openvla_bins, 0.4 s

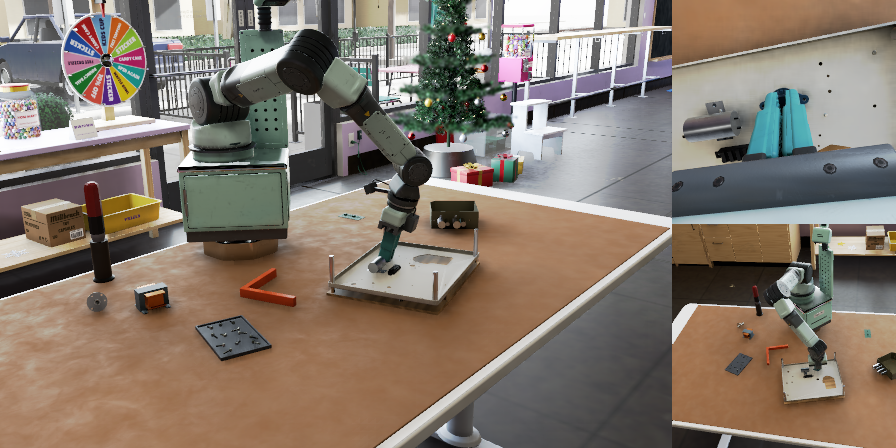R 118 69 1568, -22 88 42, 45 -29 84, 7. Camera 572, -2 -95 -30

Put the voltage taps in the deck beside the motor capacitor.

128 128 128 128 128 128 56
